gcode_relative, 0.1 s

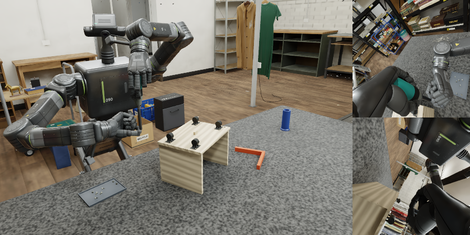R 520 -88 215, 40 89 -22, -91 41 2, 0, tips 17 40 107, 19 52 109, 6 45 63, -10 43 56, -22 41 51. L 523 -98 354, -2 -1 -100, -85 53 2, 29, tips 13 -21 124, 23 -64 126, 6 -65 125, -10 -43 56, -22 -42 51. Base. Camera 1336 -492 600, -77 53 -35, 57 82 -4

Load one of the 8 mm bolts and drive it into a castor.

T1 G91 G1 X0.0 Y0.0 Z0.0 A0.0 B0.0 C0.0 S0.6
T1 M100 (thumb) -0.1 -1.2 0.0
T2 G91 G1 X0.0 Y0.2 Z0.5 A0.0 B0.0 C0.0 S14.1
